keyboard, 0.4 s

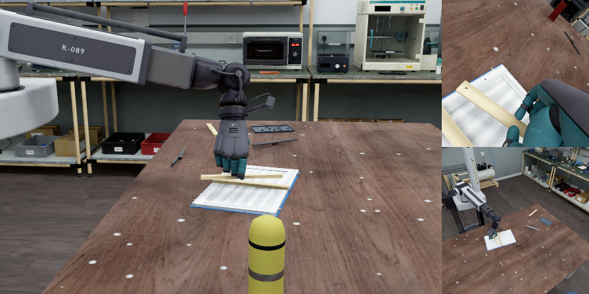R 44 362 1065, 5 97 22, -7 22 -97, 0, tips 18 35 104, 19 60 104, 7 33 70, -8 28 64, -17 31 57. Base. Camera 1165, 0 26 97, 100 0 0

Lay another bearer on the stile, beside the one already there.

> a4 f8 s23 i1 e11
